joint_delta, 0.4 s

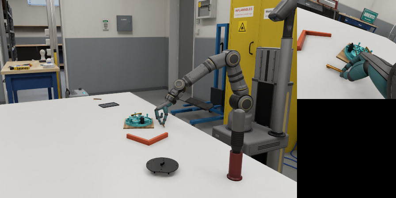R joints 9 12 -3 111 45 21 -19, 547 -24 13, 14 41 -90, 93 -36 -2, 0, tips 13 32 105, 14 45 105, 5 37 55. Torso joints 310. Base. Camera 1134 1141 448, -39 -89 -23, -91 41 -1

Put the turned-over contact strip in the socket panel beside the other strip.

R464457461445378579637500t501507498i501494497m500501499
